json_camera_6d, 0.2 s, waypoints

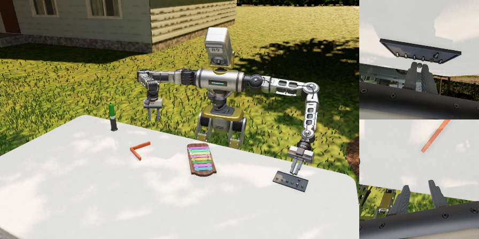R -157 -9 1611, 2 90 43, -100 -1 7, 40. L 558 255 1282, -49 81 -32, 77 23 -59, 11. Base. Camera 835, -2 -90 -43
{"right": {"position": [-0.157, -0.009, 1.611], "rotation": [-0.067, 0.426, -0.902, -0.998, -0.011, 0.069], "gripper": 0.040}, "left": {"position": [0.558, 0.255, 1.282], "rotation": [0.403, 0.534, 0.743, 0.775, 0.233, -0.588], "gripper": 0.011}, "base": [0.000, 0.000, 0.000]}

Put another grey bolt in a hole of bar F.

{"right": {"position": [-0.157, -0.009, 1.611], "rotation": [-0.067, 0.426, -0.902, -0.998, -0.011, 0.069], "gripper": 0.040}, "left": {"position": [0.546, 0.251, 1.286], "rotation": [0.449, 0.528, 0.721, 0.755, 0.207, -0.622], "gripper": 0.009}, "base": [0.000, 0.000, 0.000]}
